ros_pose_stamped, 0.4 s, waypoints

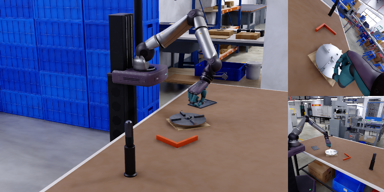R 468 -230 68, -5 -3 -100, -45 -89 4, 0, tips 17 40 106, 19 53 108, 6 44 71, -10 40 63, -21 39 57. Base. Camera 1054 -1987 682, -43 86 -29, 89 45 -1
pose: {position: {x: 0.4681, y: -0.2299, z: 0.0683}, orientation: {x: 0.972, y: -0.232, z: -0.019, w: 0.018}}
gripper: {position: 0.0000}
thumb: {thumb_x: 0.0172, thumb_y: 0.0395, thumb_z: 0.1060}
index: {index_x: 0.0190, index_y: 0.0526, index_z: 0.1078}
middle: {middle_x: 0.0063, middle_y: 0.0435, middle_z: 0.0709}
ring: {ring_x: -0.0101, ring_y: 0.0404, ring_z: 0.0630}
little: {little_x: -0.0214, little_y: 0.0391, little_z: 0.0566}
base: {forward: 0.0000, left: 0.0000, turn_left: 0.000}

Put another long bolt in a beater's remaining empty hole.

pose: {position: {x: 0.4482, y: -0.2400, z: 0.0902}, orientation: {x: 0.961, y: -0.121, z: -0.245, w: 0.025}}
thumb: {thumb_x: 0.0180, thumb_y: 0.0400, thumb_z: 0.1057}
index: {index_x: 0.0189, index_y: 0.0510, index_z: 0.1069}
middle: {middle_x: 0.0062, middle_y: 0.0435, middle_z: 0.0710}
ring: {ring_x: -0.0102, ring_y: 0.0404, ring_z: 0.0629}
little: {little_x: -0.0213, little_y: 0.0391, little_z: 0.0573}
base: {forward: 0.0001, left: -0.0001, turn_left: 0.000}
